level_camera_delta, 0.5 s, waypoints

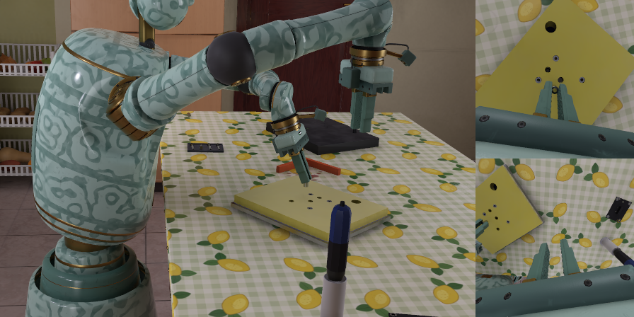R 257 326 1252, 0 100 0, 43 0 -90, 20. L 186 527 1501, 38 91 -13, -33 0 -94, 11. Base. Camera 617, 1 31 95, 100 -4 0

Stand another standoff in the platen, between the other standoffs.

R500500500 L505522483491505478489 B500500500
